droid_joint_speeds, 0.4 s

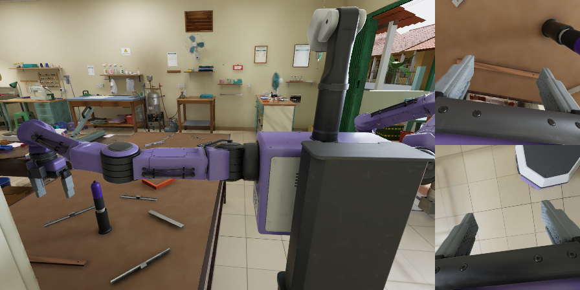R joints 158 47 9 113 -14 -101 56, 363 -342 175, -43 1 -90, 3 100 0, 94. L joints 78 113 106 46 49 120 -107, 94 839 194, 0 0 -100, 1 -100 0, 94. Torso joints 681. Base. Camera -495 243 581, 94 6 -33, 7 -100 0

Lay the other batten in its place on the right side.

[-0.10, -0.03, 0.10, -0.06, 0.01, 0.00, 0.00, 0.00, -0.03, -0.01, 0.01, -0.07, -0.01, 0.01, -0.03, 0.00, -0.001, -0.166, 0.003, -0.080]
